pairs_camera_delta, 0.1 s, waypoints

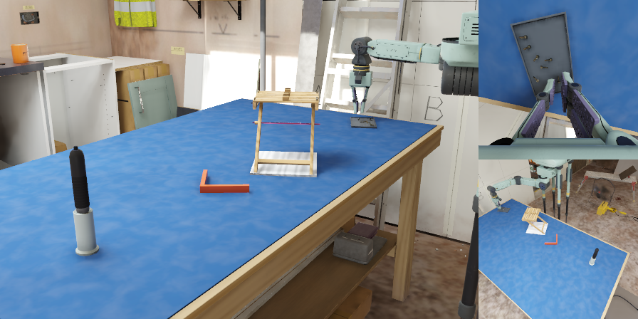R 480 -204 2105, 2 95 30, -94 -9 34, 11. Base. Camera 529, -1 -95 -32

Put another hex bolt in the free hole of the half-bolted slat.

position x=+3 y=+2 z=+13 rotation rx=+0.5 ry=-2.0 rz=-0.6 | base forward=+0 left=+0 turn_left=+0.0
